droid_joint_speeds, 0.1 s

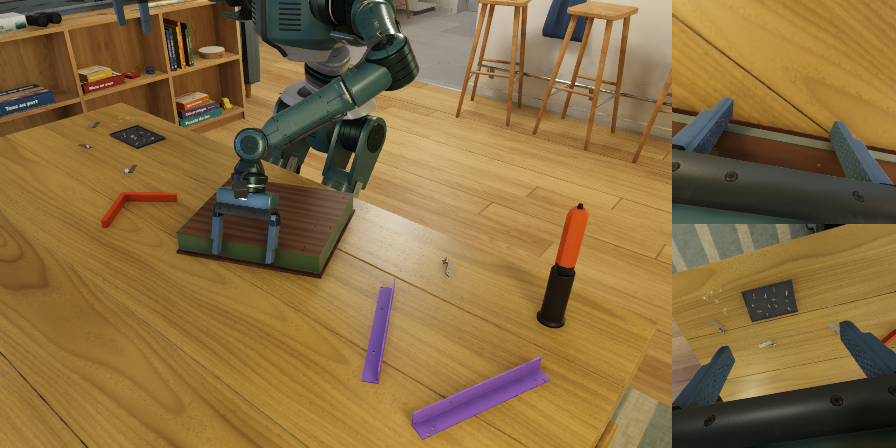R joints 62 83 -32 127 -74 115 -134, 300 -356 328, 0 0 -100, 0 100 0, 110. L joints 80 51 -109 87 -120 56 -104, 552 340 41, 35 16 -92, 43 -90 0, 100. Torso joints 395. Base. Camera 1113 1070 661, -64 -56 -52, -66 75 0

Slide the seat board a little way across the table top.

[-0.01, 0.01, 0.00, 0.00, 0.00, -0.01, -0.01, 0.00, 0.00, 0.08, -0.01, 0.17, -0.09, 0.04, 0.11, 0.09, 0.002, 0.000, 0.000, 0.00]
